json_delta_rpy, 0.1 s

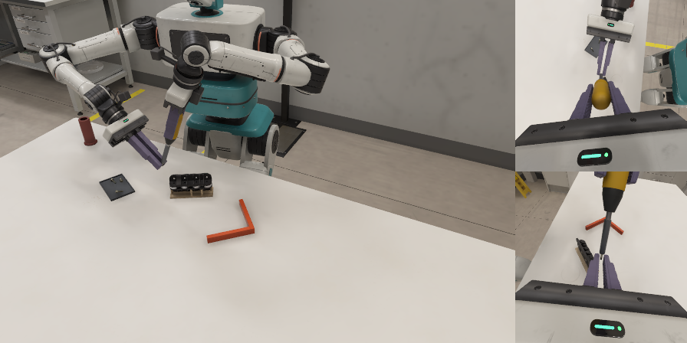R 451 -18 126, 17 76 -62, 98 -22 0, 10. L 467 52 260, -10 -41 -91, -99 -7 14, 36. Base. Camera 1291 561 799, -77 -25 -59, -30 95 -2

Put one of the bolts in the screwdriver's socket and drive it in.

{"right": {"grip": 0.11}, "left": {"grip": 0.00}}
